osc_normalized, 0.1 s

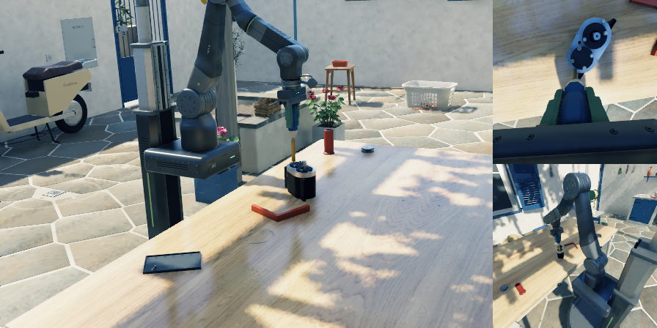R 496 -44 992, 0 0 -100, -10 -100 0, 30. Base. Camera 1391 -1759 1441, -51 81 -29, 85 52 -5

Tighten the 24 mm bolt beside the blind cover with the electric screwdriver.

[0.000, -0.002, -0.011, 0.000, 0.000, 0.000, 0.63, 0.000, 0.000, 0.000]
